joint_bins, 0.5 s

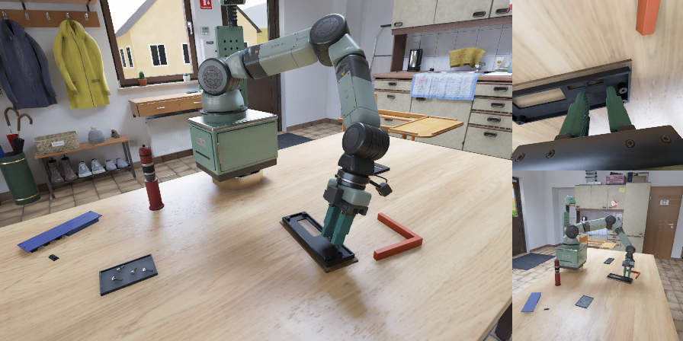R joints -35 73 -44 89 37 39 87, 519 -52 802, -3 -36 -93, 97 -22 5, 28. Camera 888 -491 1195, -78 50 -37, 56 82 -6

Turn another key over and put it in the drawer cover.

133 127 135 130 133 120 122 68
